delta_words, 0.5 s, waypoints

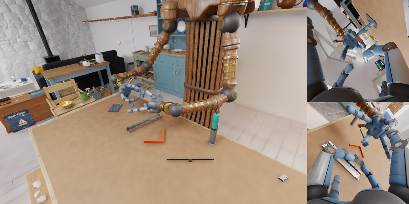R -172 538 1021, 66 39 -65, -72 5 -70, 33, tips 0 -27 163, 116 0 177, 0 26 164, -116 0 177. L -107 501 927, -72 10 69, 12 99 -1, 48, tips 0 34 163, 145 0 158, 0 -33 163, -146 0 157. Base. Camera 737, -4 49 87, 100 7 0

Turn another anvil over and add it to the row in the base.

R right 56 down 65 near 12 tipaway 28 cw 3 tipleft 23 close 15t500510493m500484489 L right 79 down 11 near 87 tipnear 3 ccw 4 tipright 25 open 1t500500500i500500501m500500500r499500499 B500500500
